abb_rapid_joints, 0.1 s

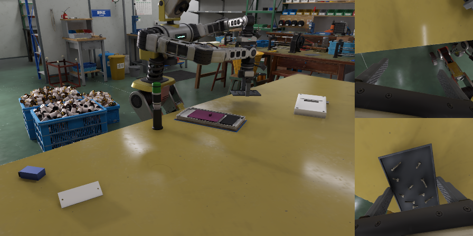R joints 79 -5 -87 62 -102 89 36, 469 83 71, 0 0 -100, 53 -85 0, 96. L joints 115 77 -103 116 -80 97 5, 364 341 212, 0 0 -100, -57 -82 0, 110. Torso joints 352. Base. Camera 955 -1370 490, -50 79 -36, 85 53 0
T_ROB_R: MoveAbsJ [79.0,-5.4,-86.6,62.2,-101.9,89.2,35.6], vmax, fine, tool0;
T_ROB_R: g_MoveTo 95.8;
T_ROB_L: MoveAbsJ [115.4,76.6,-103.3,116.2,-79.7,97.5,4.8], vmax, fine, tool0;
T_ROB_L: g_MoveTo 110.0;
Set_torso [352.0];
Set_base [0.0,0.0,0.0];

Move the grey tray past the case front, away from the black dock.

T_ROB_R: MoveAbsJ [77.3,-9.0,-88.0,57.3,-103.2,87.0,34.6], vmax, fine, tool0;
T_ROB_R: g_MoveTo 85.6;
T_ROB_L: MoveAbsJ [115.4,76.7,-103.3,116.4,-79.7,97.4,4.9], vmax, fine, tool0;
